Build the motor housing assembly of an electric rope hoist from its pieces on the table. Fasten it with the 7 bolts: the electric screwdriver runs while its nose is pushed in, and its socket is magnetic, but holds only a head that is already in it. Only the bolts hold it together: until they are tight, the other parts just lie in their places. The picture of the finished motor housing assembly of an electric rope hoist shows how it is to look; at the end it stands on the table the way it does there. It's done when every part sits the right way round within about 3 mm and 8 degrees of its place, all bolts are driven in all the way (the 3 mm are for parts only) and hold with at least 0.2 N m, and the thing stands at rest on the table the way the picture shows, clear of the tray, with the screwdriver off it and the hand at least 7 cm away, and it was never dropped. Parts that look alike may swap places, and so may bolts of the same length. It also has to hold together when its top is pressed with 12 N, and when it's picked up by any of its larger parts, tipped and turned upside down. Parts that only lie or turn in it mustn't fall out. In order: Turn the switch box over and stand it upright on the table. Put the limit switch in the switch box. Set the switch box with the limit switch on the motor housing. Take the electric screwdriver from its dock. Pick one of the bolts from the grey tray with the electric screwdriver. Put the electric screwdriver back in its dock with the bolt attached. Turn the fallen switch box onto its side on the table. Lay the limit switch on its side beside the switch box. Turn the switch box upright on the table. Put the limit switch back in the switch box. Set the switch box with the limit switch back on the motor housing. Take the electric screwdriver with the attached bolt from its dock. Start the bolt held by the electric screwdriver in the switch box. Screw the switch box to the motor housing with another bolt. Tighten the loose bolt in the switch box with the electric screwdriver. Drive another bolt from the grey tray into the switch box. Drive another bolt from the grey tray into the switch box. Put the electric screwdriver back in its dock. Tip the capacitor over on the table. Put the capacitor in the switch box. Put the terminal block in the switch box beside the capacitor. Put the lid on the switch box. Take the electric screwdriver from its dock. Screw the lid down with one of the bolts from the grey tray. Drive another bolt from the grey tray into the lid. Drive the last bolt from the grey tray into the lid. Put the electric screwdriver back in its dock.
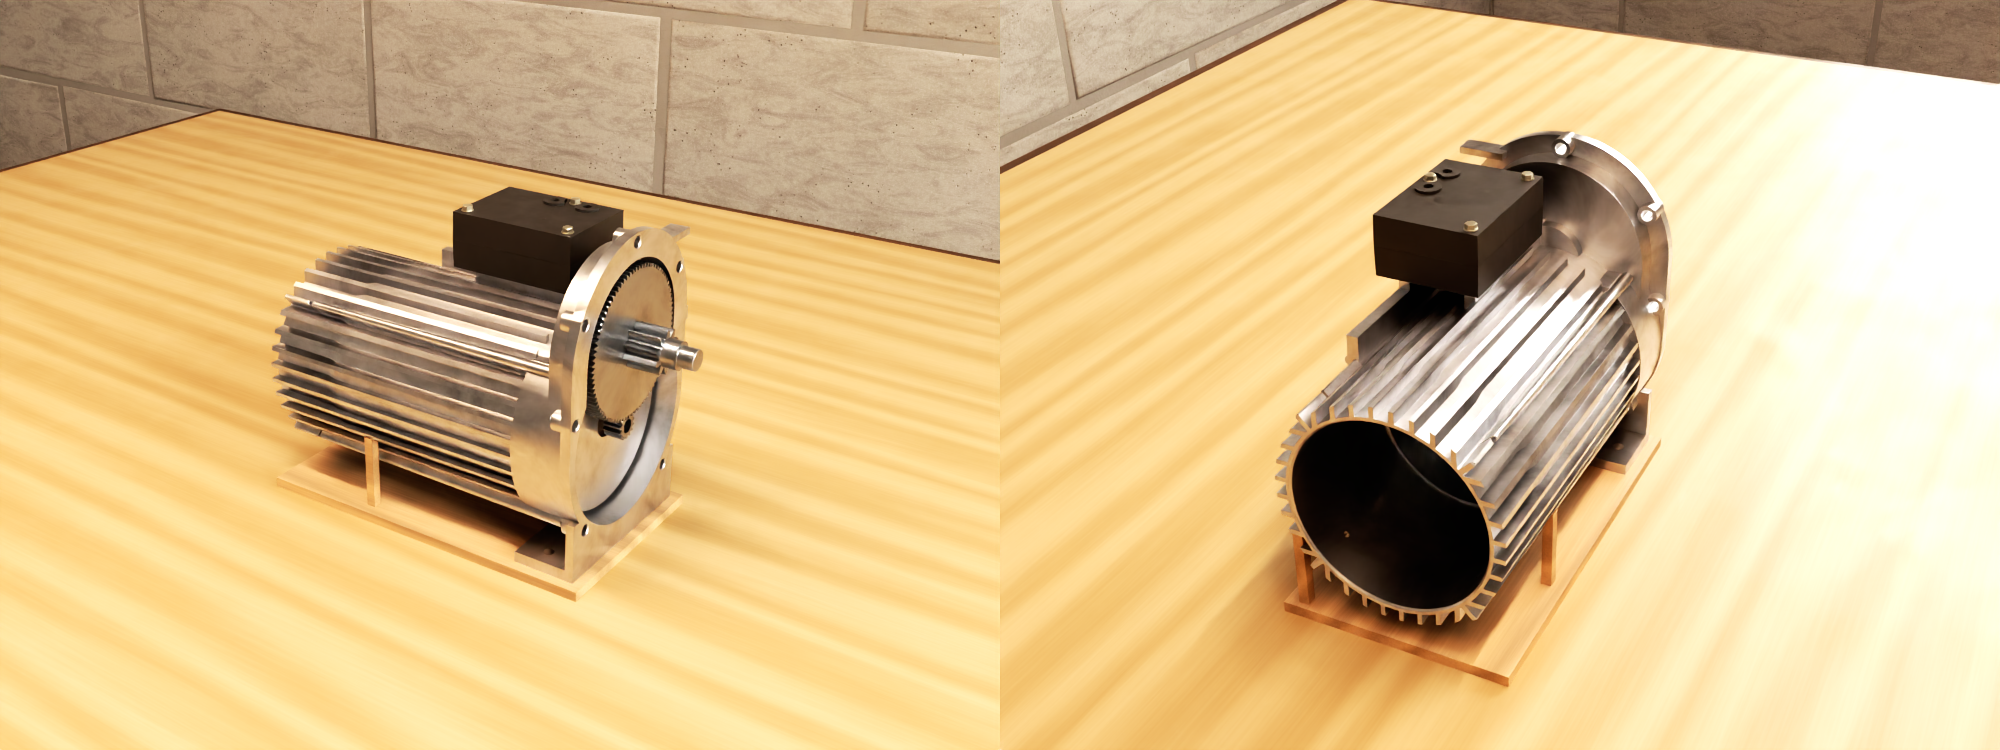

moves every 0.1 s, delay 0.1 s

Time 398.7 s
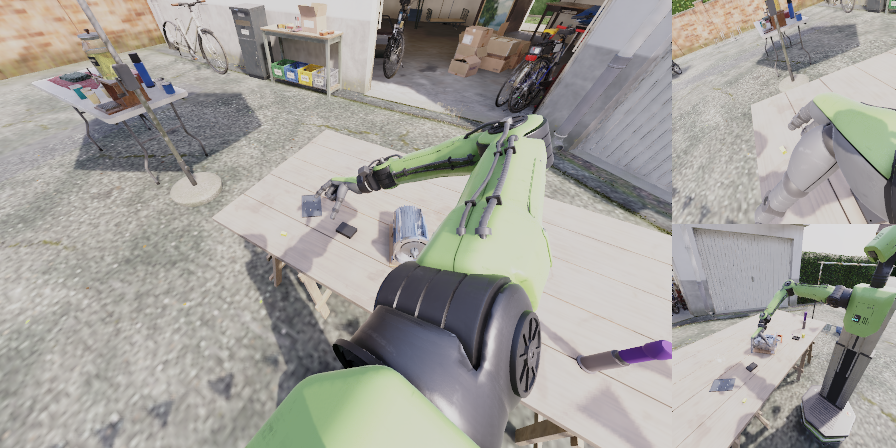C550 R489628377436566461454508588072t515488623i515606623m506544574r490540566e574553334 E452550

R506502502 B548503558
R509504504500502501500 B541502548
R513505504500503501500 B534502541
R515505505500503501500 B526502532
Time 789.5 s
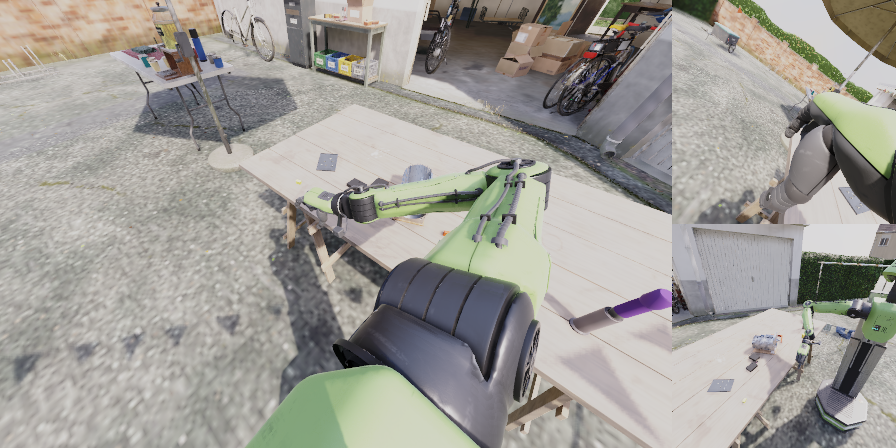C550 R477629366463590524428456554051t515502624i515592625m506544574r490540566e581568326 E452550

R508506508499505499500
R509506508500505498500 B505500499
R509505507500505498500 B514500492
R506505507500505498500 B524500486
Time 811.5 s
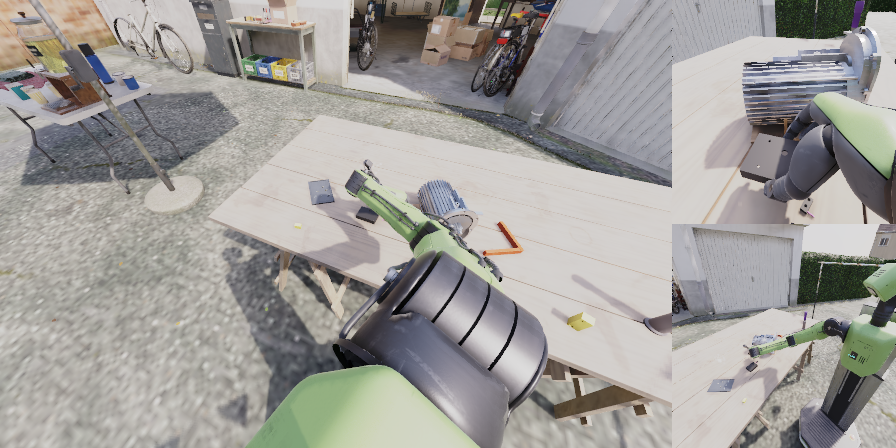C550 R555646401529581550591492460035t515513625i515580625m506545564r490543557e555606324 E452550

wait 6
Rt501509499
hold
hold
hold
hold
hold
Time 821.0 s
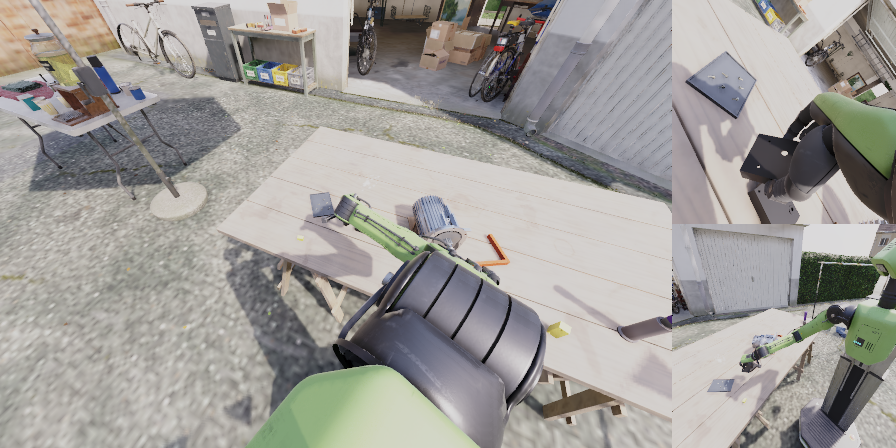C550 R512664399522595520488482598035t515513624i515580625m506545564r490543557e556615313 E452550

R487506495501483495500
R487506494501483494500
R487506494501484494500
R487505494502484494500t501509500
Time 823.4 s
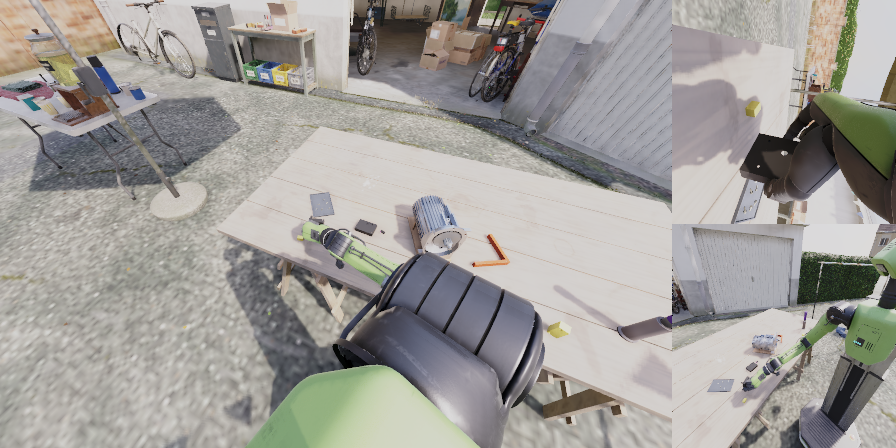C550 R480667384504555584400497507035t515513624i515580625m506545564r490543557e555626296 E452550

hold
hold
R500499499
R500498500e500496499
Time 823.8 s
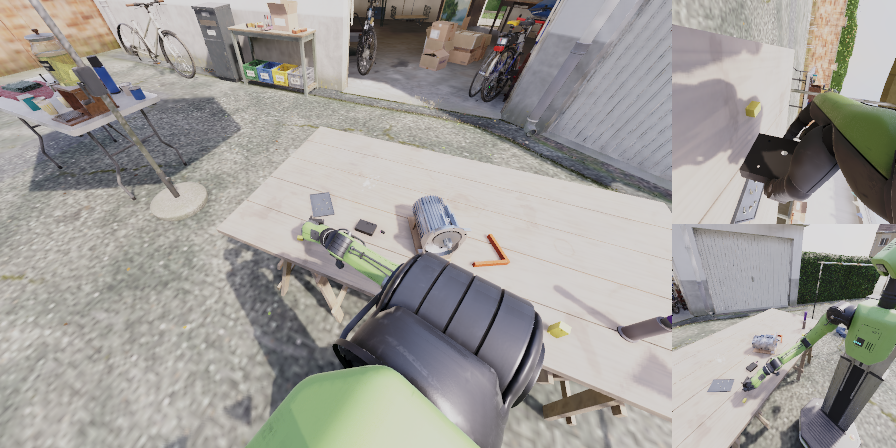C550 R480667384504555584400497507035t515513624i515580625m506545564r490543557e555626296 E452550

R500497500
hold
R500500500500500500500
hold
hold
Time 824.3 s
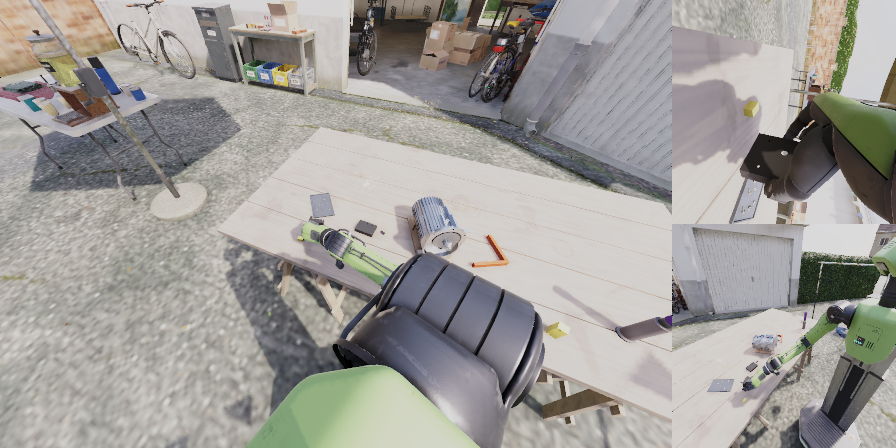C550 R480667384504555584400497507035t515513624i515580625m506545564r490543557e555626296 E452550

hold
hold
R501500500 B495500497
R505500501 B482500489
R514499502499501500500 B466501480
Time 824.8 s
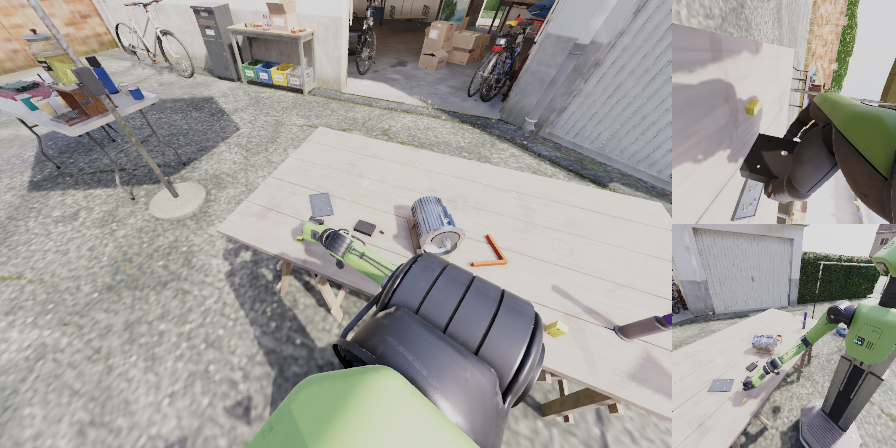C550 R481667384504555583400497507035t515513624i515580625m506545564r490543557e555626296 E452550

R521497502499502500500 B456501473
R520496501499502500500 B453501472
R509498502 B459501476
R496501501500500500500 B473500483
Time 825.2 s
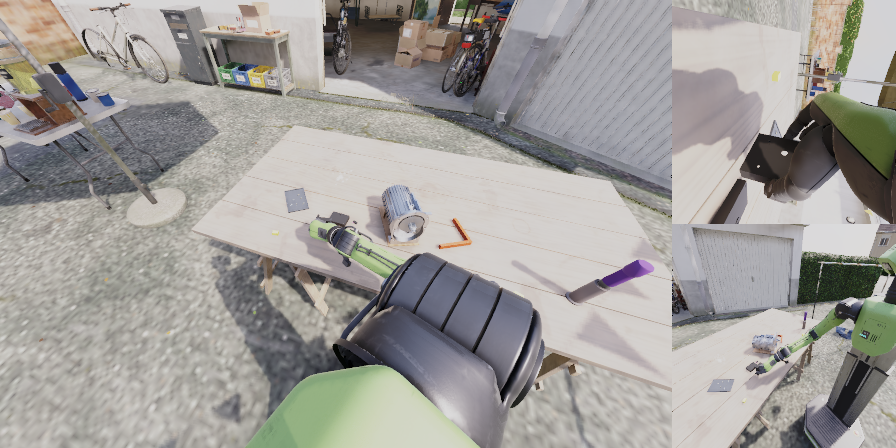C550 R487667386506556582400497509035t515513624i515580625m506545564r490543557e556622301 E452550

R485502499501499500500 B489500494
R479502498501498500500
R481502497
R490500497501499500500
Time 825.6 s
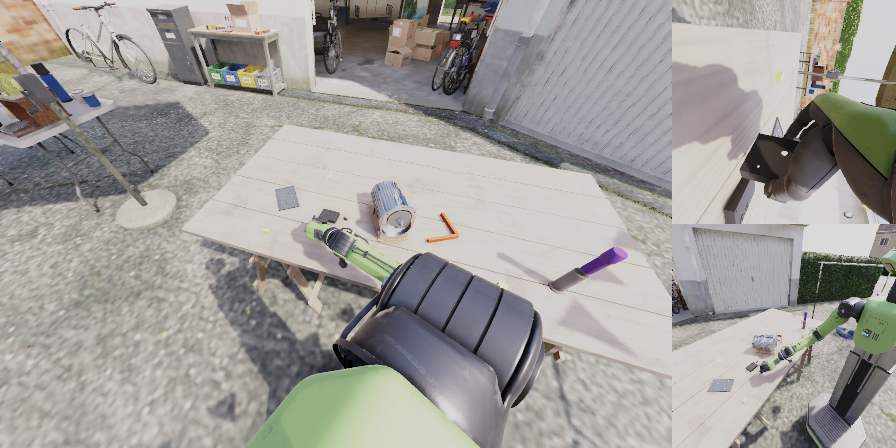C550 R482667384504555583400497508035t515513624i515580625m506545564r490543557e558624296 E452550

R498499497
R500499499
hold
hold
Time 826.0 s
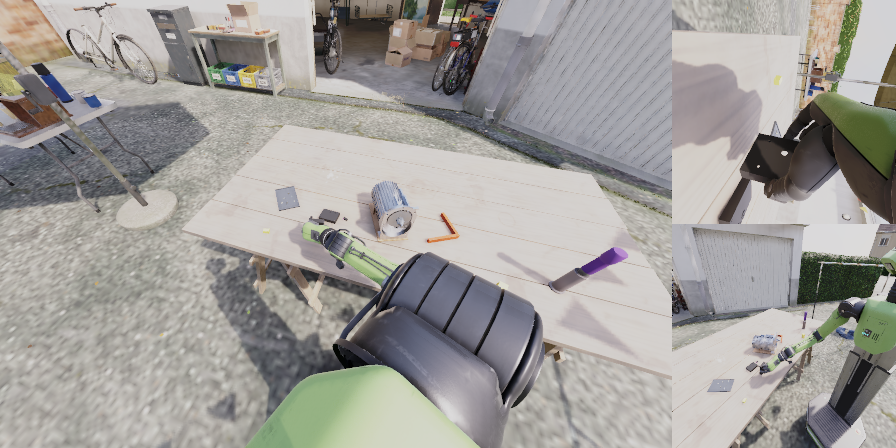C550 R480667384504555584400496507035t515513624i515580625m506545564r490543557e555626296 E452550

hold
R500500499
R500500500
hold
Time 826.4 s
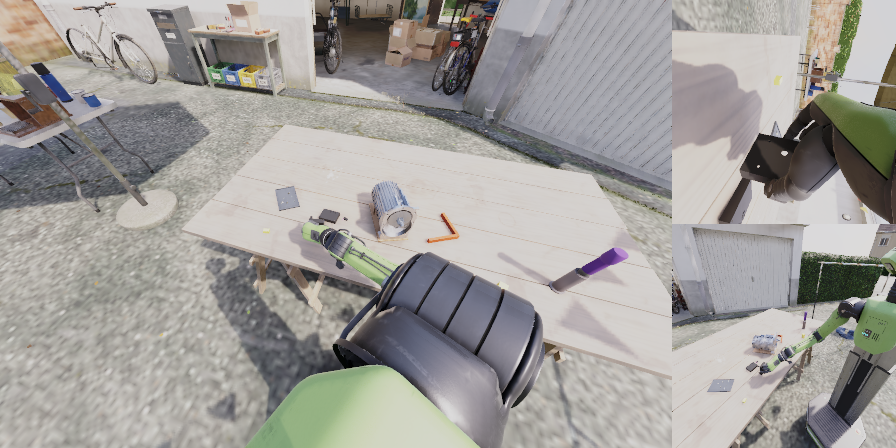C550 R480667384504555584400497507035t515513624i515580625m506545564r490543557e555626296 E452550

R500499500
R500498500
hold
hold
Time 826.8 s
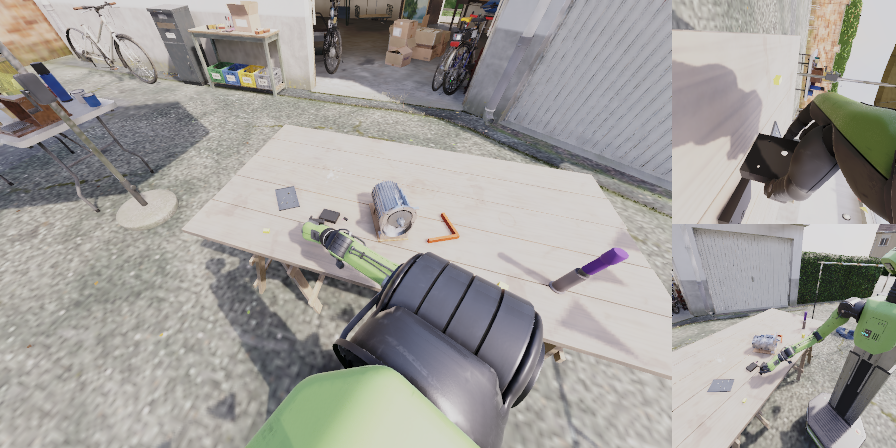C550 R480667384504555584400496507035t515513624i515580625m506545564r490543557e555626296 E452550

hold
hold
hold
hold
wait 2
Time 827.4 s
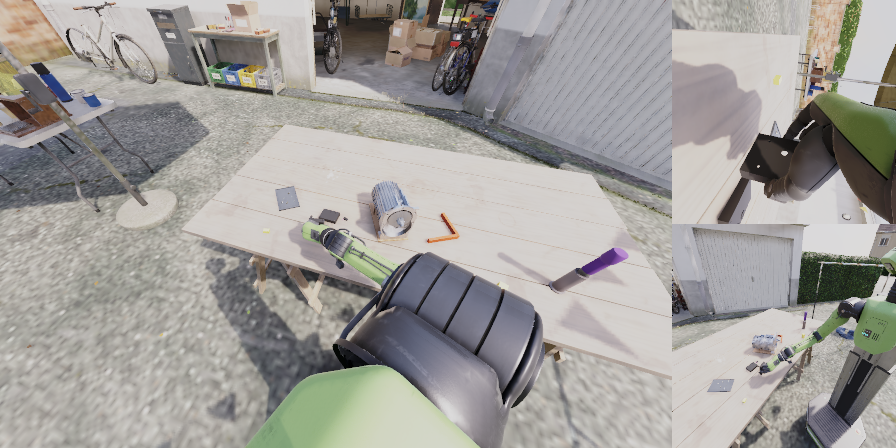C550 R480667384504555584400496507035t515513624i515580625m506545564r490543557e555626296 E452550

hold
hold
hold
hold
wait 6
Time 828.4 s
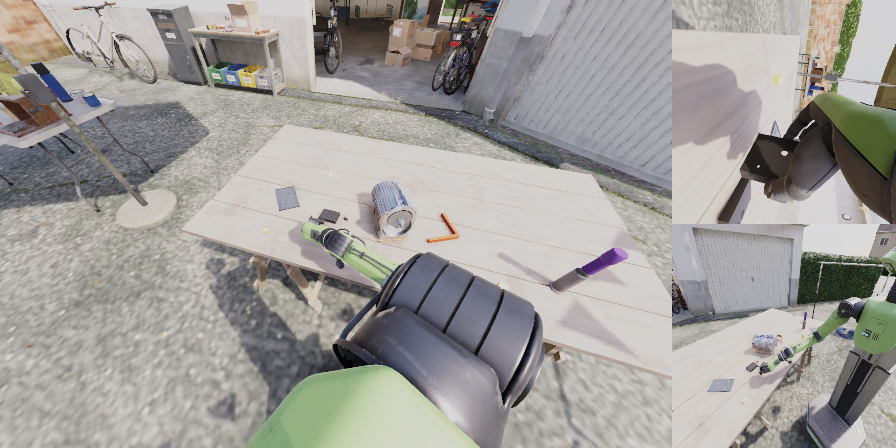C550 R480667384504555584400496507035t515513624i515580625m506545564r490543557e555626296 E452550

hold
hold
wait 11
R500501500
R500507500500500499500
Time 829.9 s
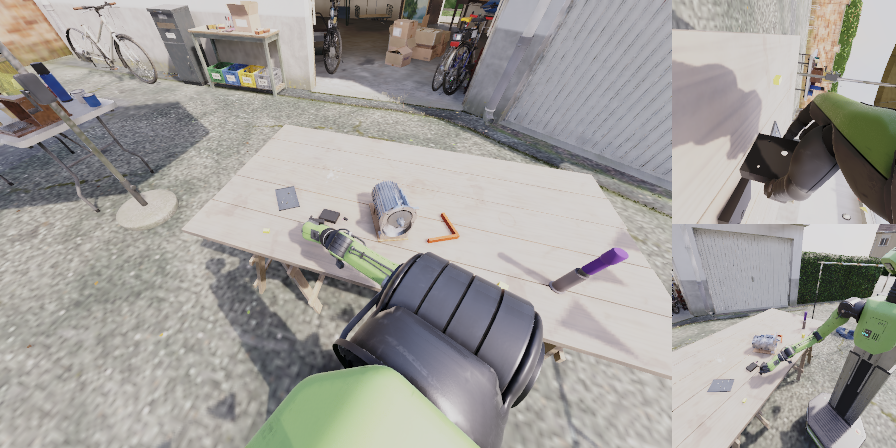C550 R480667384504555584400496507035t515513624i515580625m506545564r490543557e555626296 E452550

R500513500500499499500
R500515500
R500515500
R500512499
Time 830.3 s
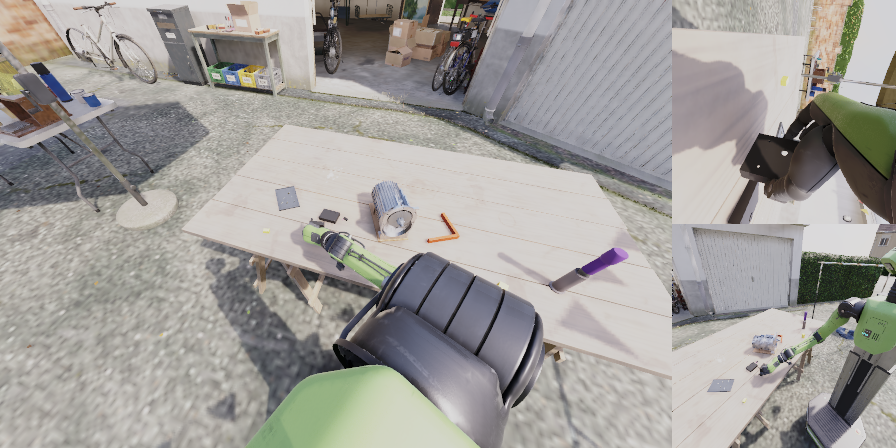C550 R481671384504554584400497506035t515513624i515580625m506545564r490543557e553627295 E452550

R500509499
R500505499
hold
R500500500
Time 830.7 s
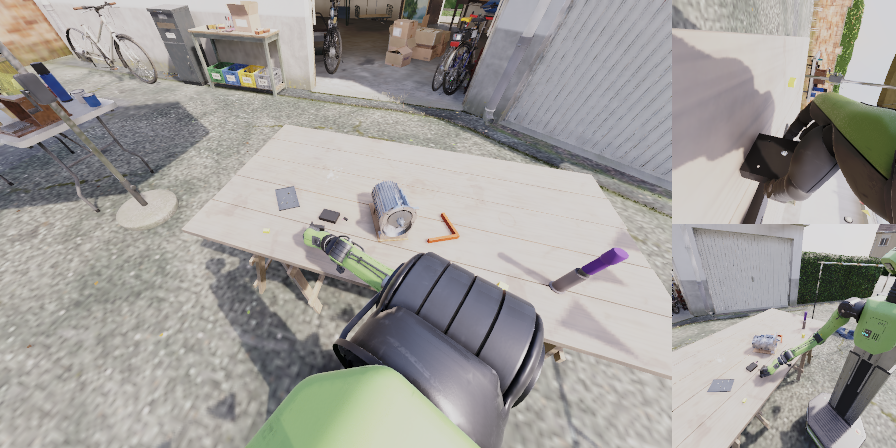C550 R481675384504555584400497506035t515513624i515580625m506545564r490543557e551628294 E452550

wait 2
Rt500506500i500495500
Rt500501500i500499500
Rt500499500i500501500
Rt500498500i500502500
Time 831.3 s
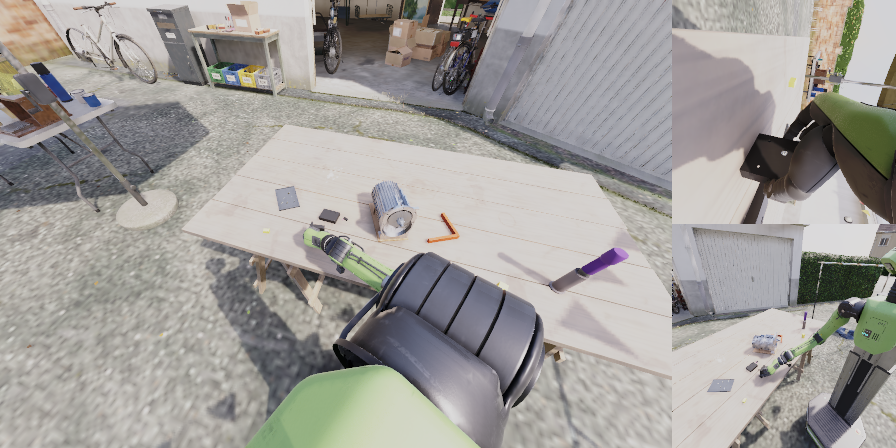C550 R481676384504555584400497506035t515513624i515581625m506545564r490543557e551628294 E452550

Rt500496500i500503500
Rt500495500i500505500m500500501r500500501
Rt500492500i500508500m500499505r500498505
Rt500494500i500506500m500500506r500498506
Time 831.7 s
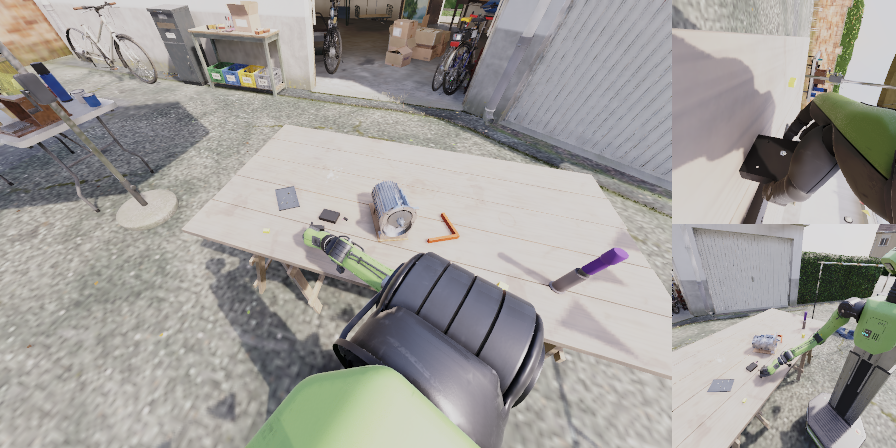C550 R481676384504555584400497506041t515509624i515585625m506545564r490543557e551628294 E452550

Rm500500506r500499506
Rm500499505r500500504
Rm500499504r500500503
hold
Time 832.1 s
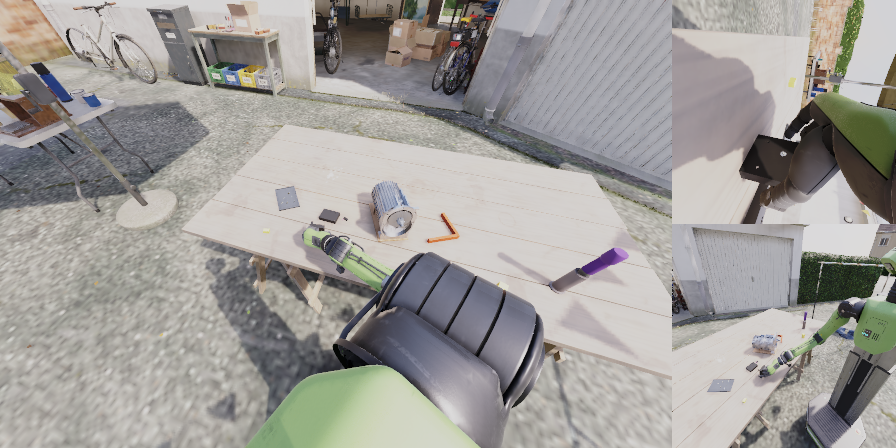C550 R481676384504555584400497506050t515503624i515590625m506544572r490541564e551628294 E452550

hold
hold
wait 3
R500499500
R500496500
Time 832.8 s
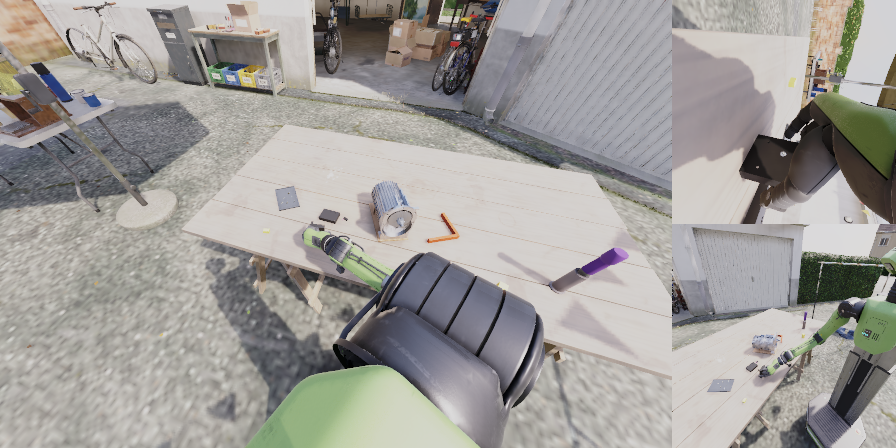C550 R481676384504555584400497506049t515503624i515590625m506544574r490541566e551628294 E452550

R500492499
R500489499
R500487500
R500485500
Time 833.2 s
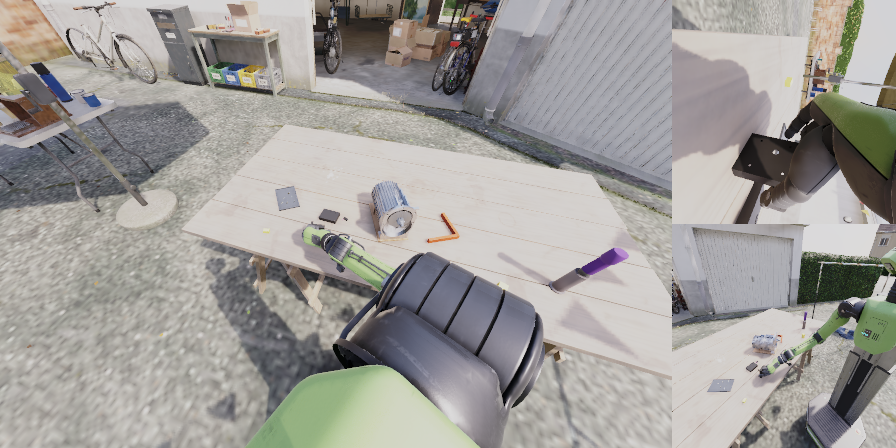C550 R481672384504554584400497506049t515503624i515590625m506544574r490541566e553627294 E452550

R499480500501500500500
R499472500
R499477500500501500500
R500490500
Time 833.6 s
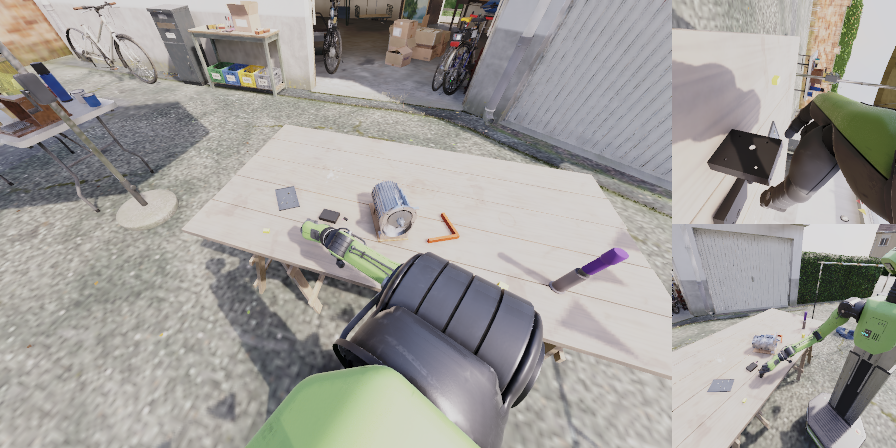C550 R480663384504554584400497506049t515503624i515590625m506544574r490541566e557625297 E452550

R500498500500500500500
hold
hold
hold
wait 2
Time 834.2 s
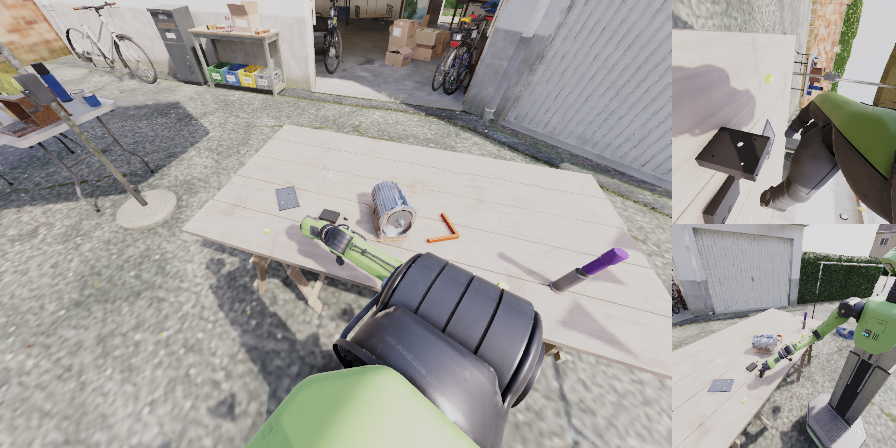C550 R480661384504554584400497507049t515503624i515590625m506544574r490541566e557624297 E452550

hold
hold
hold
hold
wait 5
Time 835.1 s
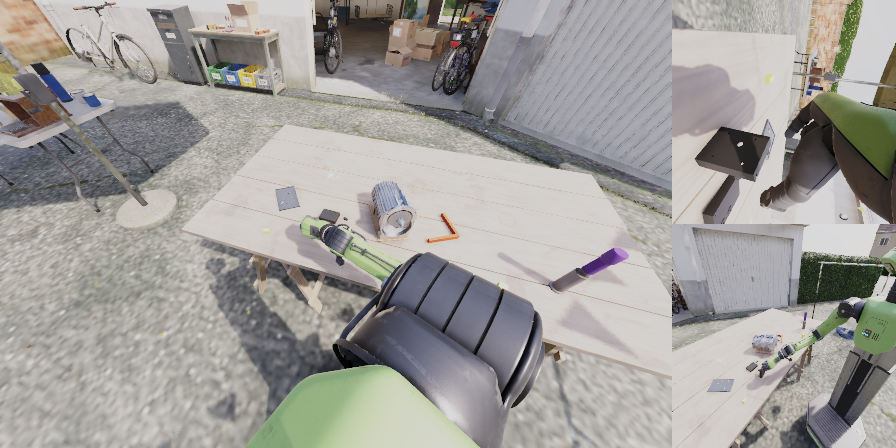C550 R480661384504554584400497507049t515503624i515590625m506544574r490541566e557624297 E452550

hold
hold
hold
hold
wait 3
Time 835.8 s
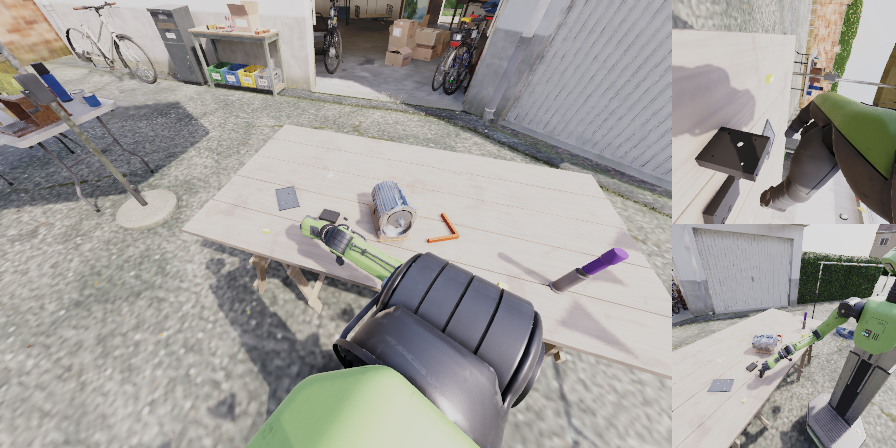C550 R480661384504554584400497507049t515503624i515590625m506544574r490541566e557624297 E452550

hold
hold
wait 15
Rt500498500i500503500
Rt500493500i500508500
